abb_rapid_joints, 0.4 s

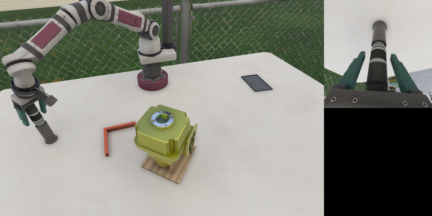R joints 48 56 57 -49 76 69, 297 -480 129, -25 -33 -91, 80 -60 0, 60. Camera 866 -125 561, -74 15 -65, 22 97 -4
MoveAbsJ [47.9,56.2,56.9,-48.9,76.1,68.6], vmax, fine, tool0;
g_MoveTo 59.9;

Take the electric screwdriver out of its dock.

g_MoveTo 21.5;
